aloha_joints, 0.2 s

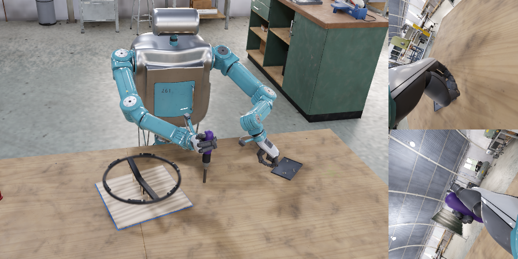R joints 82 3 -73 46 108 30 59, 777 34 356, 45 80 40, 86 -50 2, 0, tips 67 95 78, 21 30 77, 5 28 63. L joints 73 33 -62 80 31 -104 81, 605 310 84, -16 5 -99, -62 -78 6, 0, tips 19 -42 105, 20 -55 107, 6 -45 63. Torso joints 238. Base. Camera 1856 -376 1093, -82 23 -52, 24 97 5
[1.270, 0.582, -1.074, 1.399, 0.537, -1.808, 1.419, 0.00, 0.019, -0.042, 0.105, 0.020, -0.055, 0.107, 0.006, -0.045, 0.063, 1.428, 0.045, -1.278, 0.802, 1.879, 0.515, 1.024, 0.00, 0.067, 0.095, 0.078, 0.021, 0.030, 0.077, 0.005, 0.028, 0.063, 0.238, 0.000, 0.000, 0.000]

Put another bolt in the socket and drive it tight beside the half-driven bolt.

[1.282, 0.581, -1.079, 1.461, 0.564, -1.784, 1.321, 0.00, 0.019, -0.044, 0.104, 0.020, -0.053, 0.106, 0.006, -0.044, 0.063, 1.430, 0.047, -1.277, 0.805, 1.886, 0.509, 1.013, 0.00, 0.064, 0.095, 0.080, 0.022, 0.031, 0.066, 0.006, 0.033, 0.057, 0.238, 0.000, 0.000, 0.000]
